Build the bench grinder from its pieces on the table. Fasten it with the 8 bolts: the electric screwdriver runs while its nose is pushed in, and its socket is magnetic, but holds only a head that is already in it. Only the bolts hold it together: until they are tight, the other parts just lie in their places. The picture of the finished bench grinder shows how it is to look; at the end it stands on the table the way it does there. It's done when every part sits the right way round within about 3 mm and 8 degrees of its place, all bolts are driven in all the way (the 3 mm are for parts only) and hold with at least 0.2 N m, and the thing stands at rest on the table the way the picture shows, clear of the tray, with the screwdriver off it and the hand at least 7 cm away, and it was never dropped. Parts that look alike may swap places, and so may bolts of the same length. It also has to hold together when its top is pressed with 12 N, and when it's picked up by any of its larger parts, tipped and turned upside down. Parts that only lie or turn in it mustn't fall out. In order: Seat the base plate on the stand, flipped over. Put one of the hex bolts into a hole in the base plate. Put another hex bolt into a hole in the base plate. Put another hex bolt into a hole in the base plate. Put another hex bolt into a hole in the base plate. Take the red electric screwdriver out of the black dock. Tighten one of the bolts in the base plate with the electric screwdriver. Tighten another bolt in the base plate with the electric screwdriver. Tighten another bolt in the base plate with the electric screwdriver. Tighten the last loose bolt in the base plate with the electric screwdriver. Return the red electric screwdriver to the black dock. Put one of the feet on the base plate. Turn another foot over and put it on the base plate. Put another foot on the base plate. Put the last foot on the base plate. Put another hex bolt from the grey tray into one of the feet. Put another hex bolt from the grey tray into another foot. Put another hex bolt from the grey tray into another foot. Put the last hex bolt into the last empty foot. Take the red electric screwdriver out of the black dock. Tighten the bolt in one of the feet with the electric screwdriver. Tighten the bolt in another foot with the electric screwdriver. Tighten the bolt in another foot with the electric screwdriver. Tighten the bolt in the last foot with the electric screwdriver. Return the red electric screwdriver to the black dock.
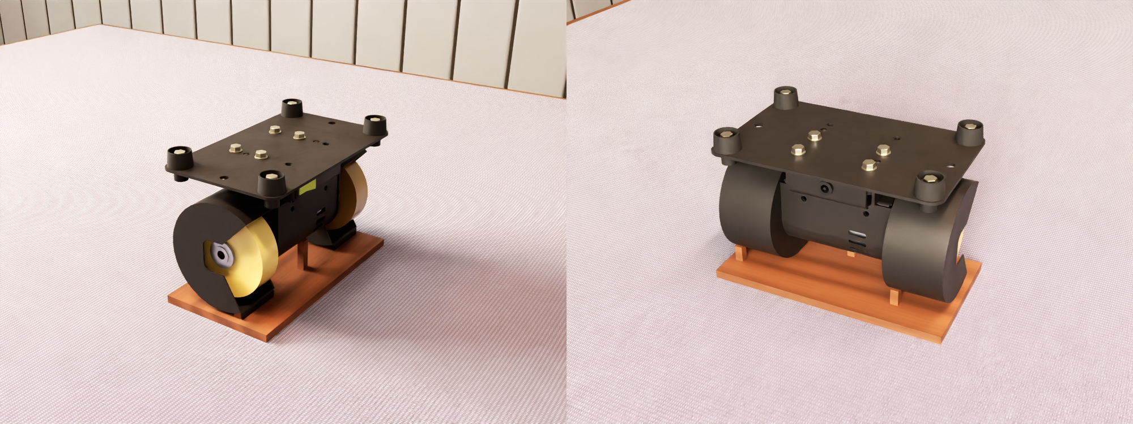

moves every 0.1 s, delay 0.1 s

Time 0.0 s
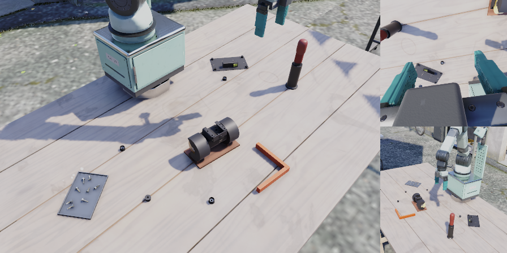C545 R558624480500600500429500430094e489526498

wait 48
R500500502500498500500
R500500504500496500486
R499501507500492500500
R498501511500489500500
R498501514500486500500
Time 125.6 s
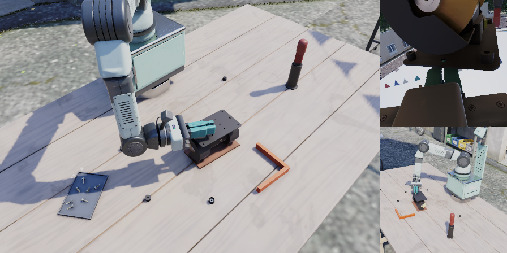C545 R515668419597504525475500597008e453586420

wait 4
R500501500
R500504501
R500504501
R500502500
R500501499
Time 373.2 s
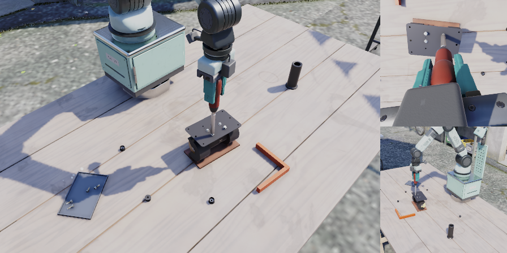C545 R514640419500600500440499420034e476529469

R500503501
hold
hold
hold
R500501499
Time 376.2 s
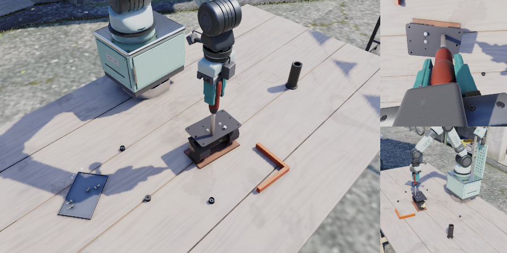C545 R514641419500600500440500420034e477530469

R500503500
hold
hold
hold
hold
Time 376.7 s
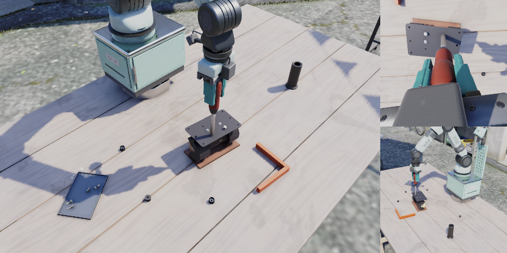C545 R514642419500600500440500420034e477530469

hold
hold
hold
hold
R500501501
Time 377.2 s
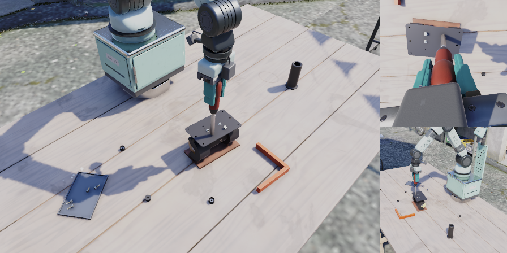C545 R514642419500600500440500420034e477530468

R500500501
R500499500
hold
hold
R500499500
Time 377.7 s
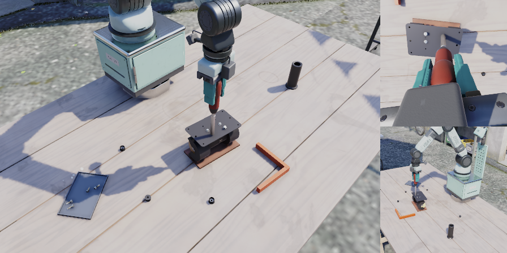C545 R514641419500600500440500420034e477530469

hold
hold
hold
hold
hold
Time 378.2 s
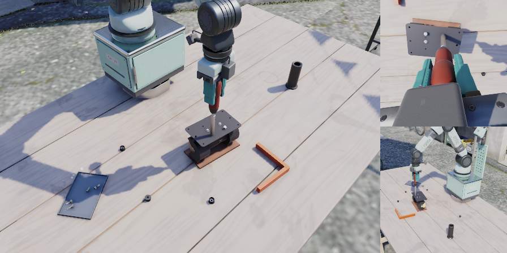C545 R514641419500600500440500420034e477530469

hold
hold
hold
hold
hold
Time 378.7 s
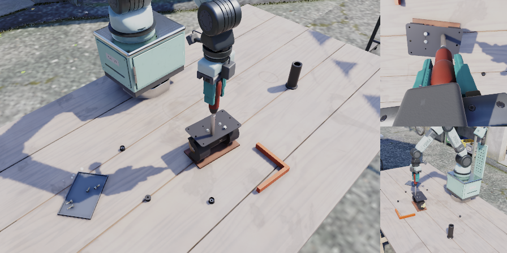C545 R514641419500600500440500420034e477530469

hold
hold
hold
hold
hold
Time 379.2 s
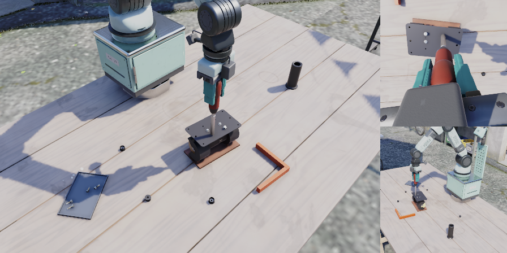C545 R514641419500600500440500420034e477530469

hold
R500500500
R500501500
R500502500
R500503500
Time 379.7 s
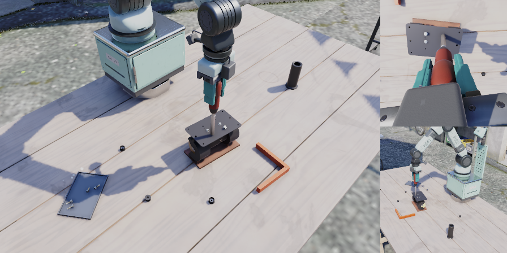C545 R514641419500600500440500420034e477530469

hold
hold
hold
R500503501
hold
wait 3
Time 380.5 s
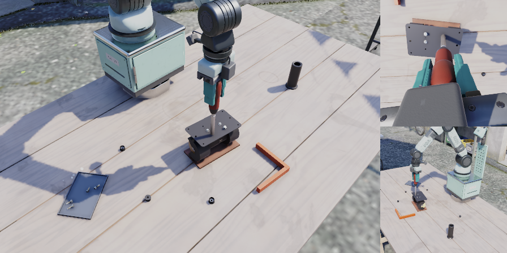C545 R514642419500600500440500420034e477530469

hold
R500503500
hold
hold
hold
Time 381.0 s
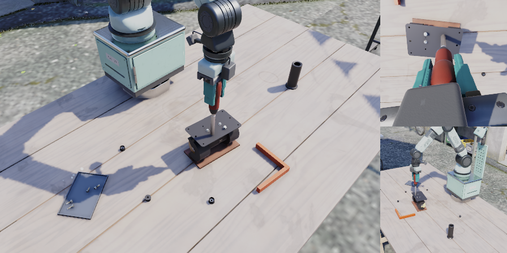C545 R514642419500600500440500420034e477530468

hold
hold
hold
hold
R500503501
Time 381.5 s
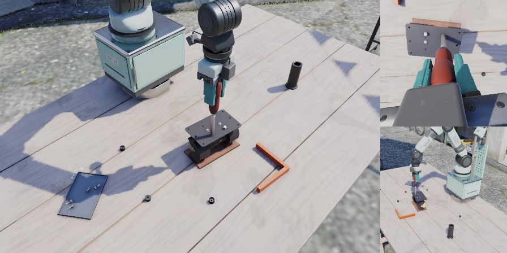C545 R514642419500600500440500420034e477530468

hold
hold
hold
hold
R500503500
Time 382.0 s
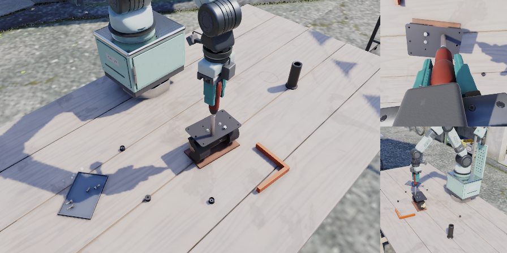C545 R514642419500600500440500420034e477530469

hold
hold
hold
hold
hold
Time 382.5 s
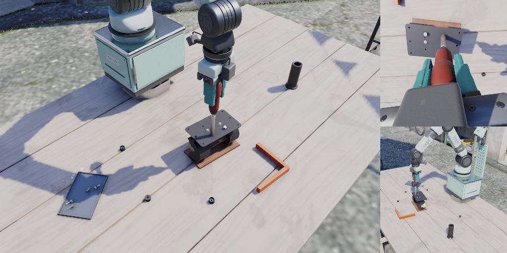C545 R514642419500600500440500420034e477530468

hold
hold
hold
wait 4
R501503500
R501504500
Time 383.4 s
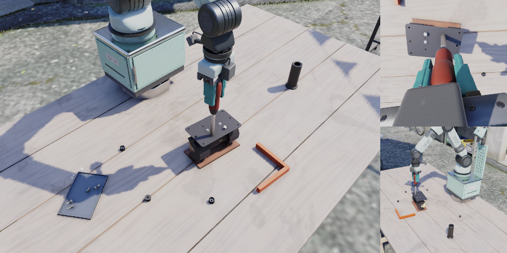C545 R514642419499600500440500420034e477530468

hold
R500503501
R500503502
hold
R499503501
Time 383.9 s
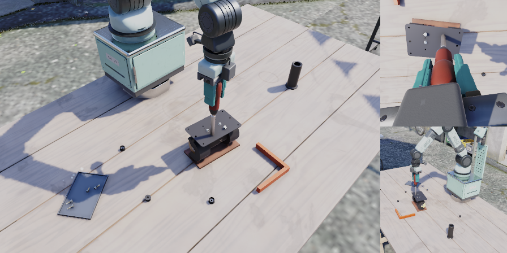C545 R514642419499600499440499420034e477530469

hold
R499504501
hold
R499503500
hold
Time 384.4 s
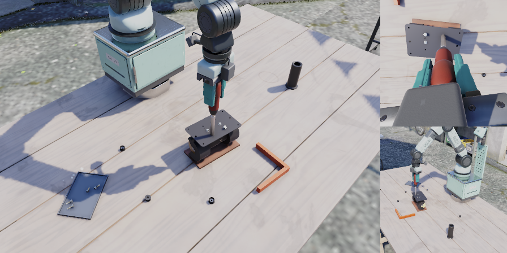C545 R513643419500600499440500420034e477530468

R500503499
hold
R501504500
hold
hold
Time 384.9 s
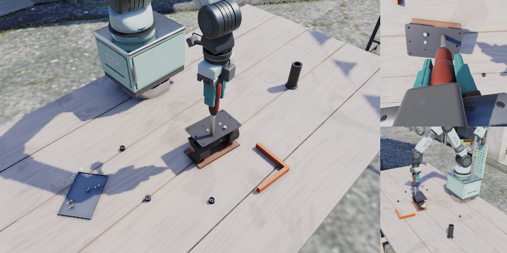C545 R514643419499600500440500420034e477530468

hold
hold
R500504501
hold
hold
hold
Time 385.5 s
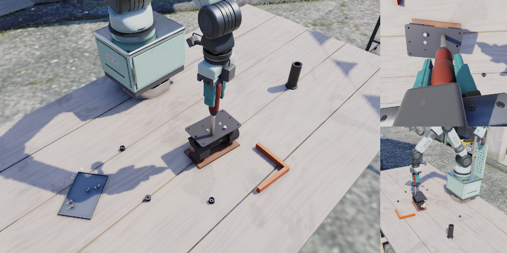C545 R514643419499600500440499420034e477530468

hold
hold
hold
hold
hold
R500504500
hold
hold
hold
hold
hold
R500504501
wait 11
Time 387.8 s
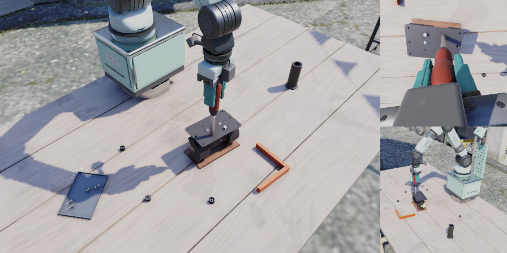C545 R514643419500600500440500420034e477530468

hold
hold
R500501500
R500497501
R501491502500500499500
R504486504
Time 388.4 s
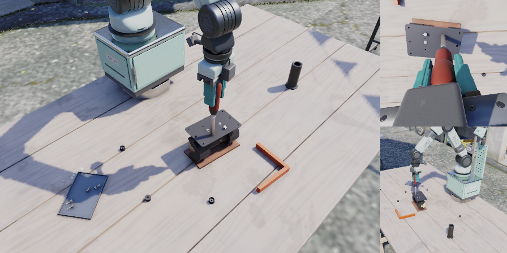C545 R514642419500600500440499420034e477530469

R511483508
R519491513
R523498516
R518502513
R510502507
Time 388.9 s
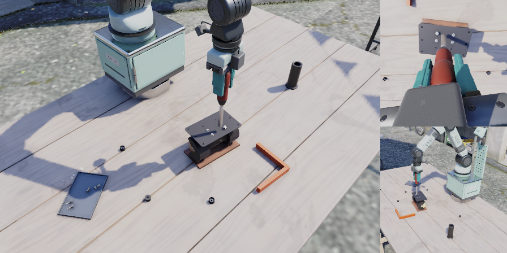C545 R521638425500600500440500420034e479529473

R503501502
R501500501
hold
hold
hold
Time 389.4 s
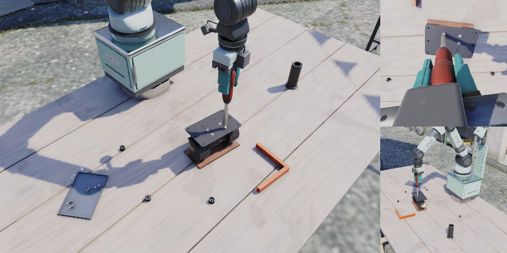C545 R523639426500600500440500420034e479529473

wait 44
R500501499
R500502499
hold
R500501500
R500501500
R500502500
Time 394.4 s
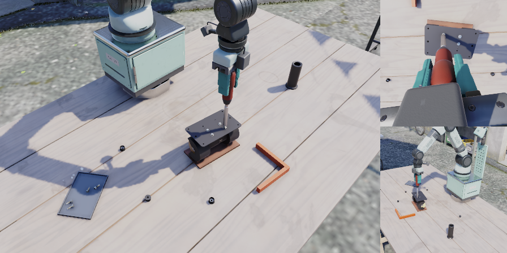C545 R523640426500600500440500420034e480529472

hold
R500501500
R500501501
R500502501
R500502501501500500500
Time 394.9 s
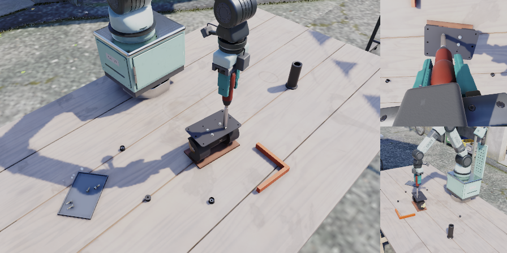C545 R523640426500600499440500420034e480529472

hold
R500503501
hold
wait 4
R499503501
hold
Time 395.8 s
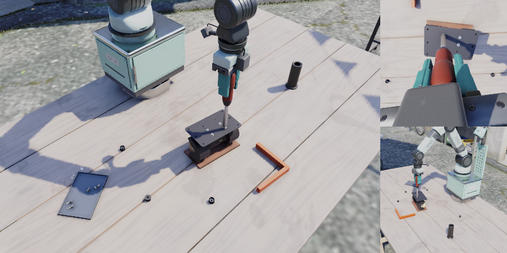C545 R523640426500600499440500420034e480529472

hold
hold
hold
hold
hold
R500503501
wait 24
R499501502
R499500503
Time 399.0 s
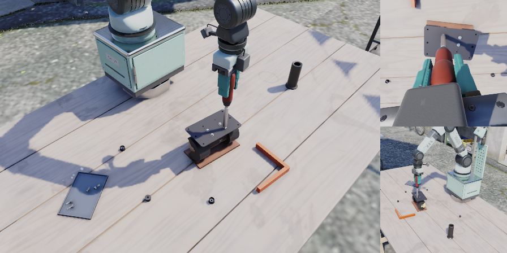C545 R523640426501600499440500420034e480529472

R499500502
hold
R499500501
hold
R500499501
hold
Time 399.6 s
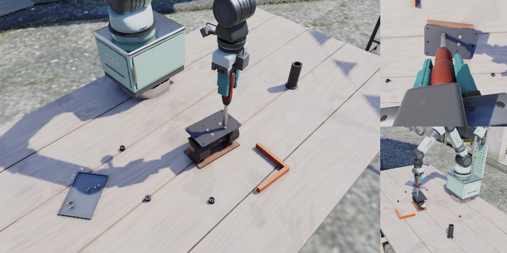C545 R523640426501600500440500420034e480529472

hold
hold
R500499500
hold
hold
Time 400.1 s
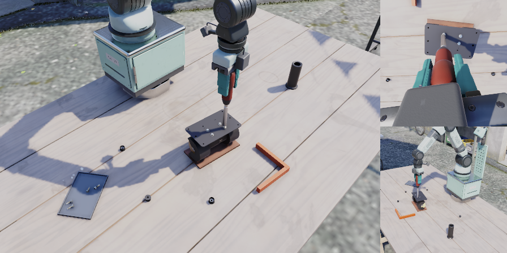C545 R523640426500600500440500420034e480529472

hold
hold
hold
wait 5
R500500499
R501501498
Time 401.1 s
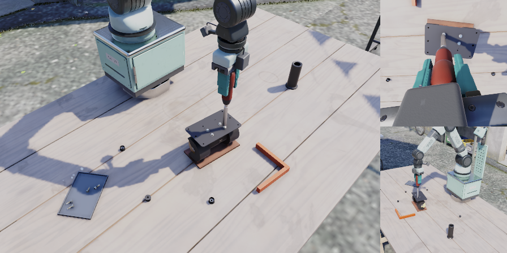C545 R523640426500600500440501420034e480529472

R501502498
hold
R500502501
hold
R500503501
hold
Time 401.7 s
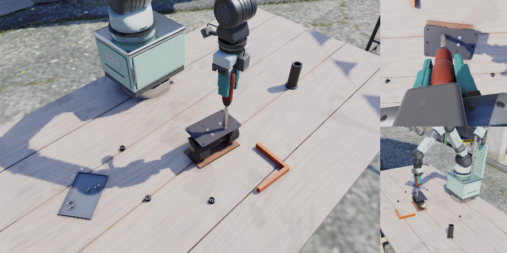C545 R523640426500600500440500420034e480530472

hold
hold
hold
hold
R500503501
hold
hold
hold
hold
hold
hold
hold
hold
R500503501
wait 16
R500501501
R500498501501500500500
R500495501
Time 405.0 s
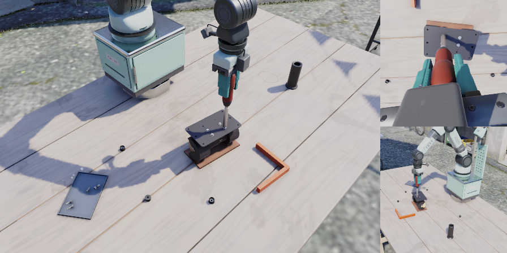C545 R523640426500600500440500420034e480530472

R500493501
R500491500
R500492500
hold
R500499501
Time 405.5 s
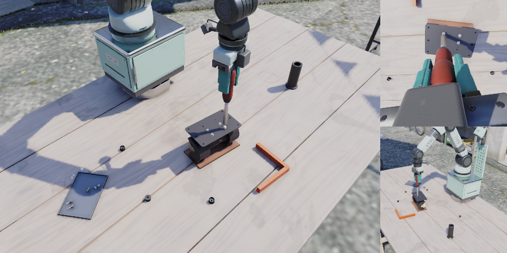C545 R523637426500600501440501420034e479529473

R500501501
hold
hold
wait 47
R500501500
R500502499
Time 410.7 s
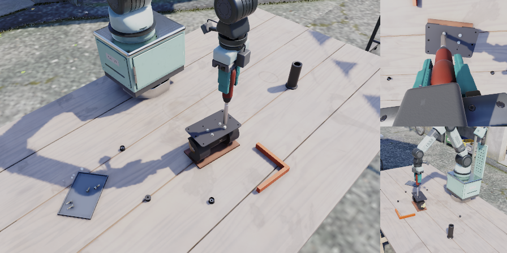C545 R523638426500600500440501420034e479529473

R500502499
R500501499
hold
hold
hold
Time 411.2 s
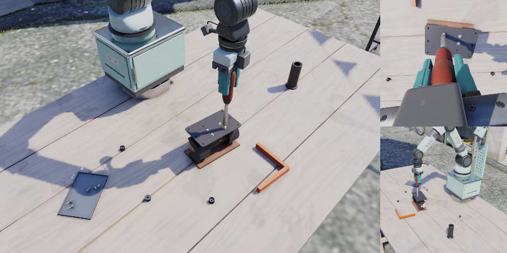C545 R523639426500600500440501420034e480529472

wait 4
R500501501
R499502501
hold
R500501500
R500501500
R500501500
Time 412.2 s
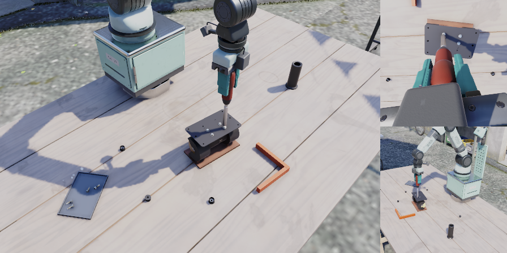C545 R523640426500600501440501420034e480529472

R500501500
R500502500
hold
hold
R500503501
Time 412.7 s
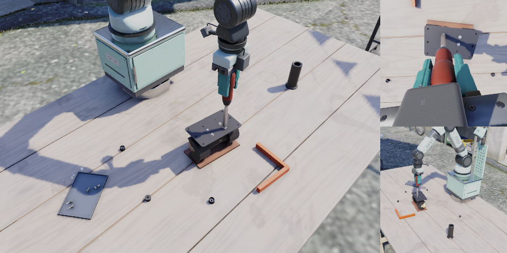C545 R523640426500600500440500420034e480529472

hold
hold
hold
hold
hold
R499503501
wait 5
R500503501
hold
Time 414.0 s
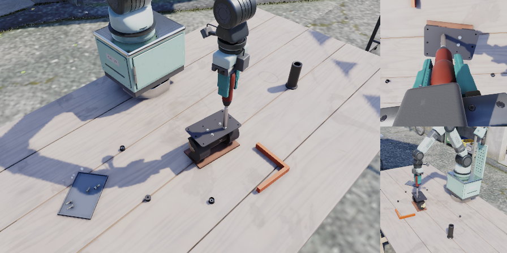C545 R523641426501600500440500420034e480530472

hold
hold
hold
hold
hold
hold
hold
hold
R499503501
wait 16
R500502502
R499501503
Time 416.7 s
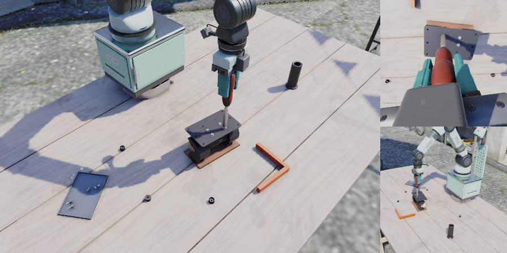C545 R523641426501600500439500420034e480530472

R499500503
hold
R499501502
R499500502
hold
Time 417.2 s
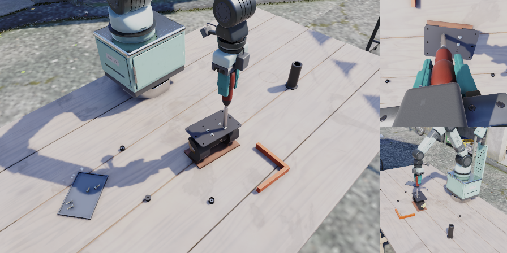C545 R523640426501600499440500420034e480529472

R500500501
R500499501
hold
hold
hold
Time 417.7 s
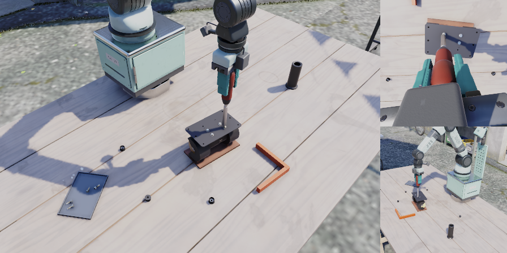C545 R523640427500600501440501420034e480529472

R500499499
hold
hold
hold
hold
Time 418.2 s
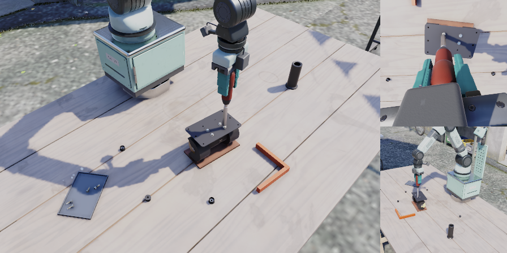C545 R523640426500600501440501420034e480529472

hold
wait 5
R501501498
R501502498
R501502499
hold
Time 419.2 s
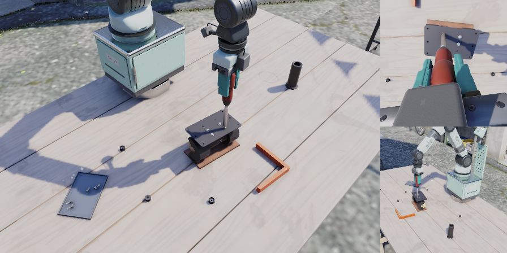C545 R523640426500600500439500420034e480530472

R500502501
R500503501
hold
R500502501
hold
hold
hold
R500503501
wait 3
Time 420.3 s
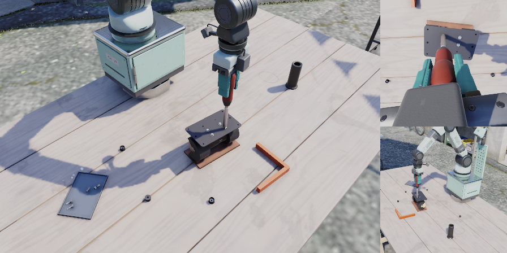C545 R523641426500600500440500420034e480530472

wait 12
R500503501
hold
hold
hold
hold
hold
hold
hold
hold
R500502501
R500501501
R500499501
R500495501
R500492501
R500491500
R500492500
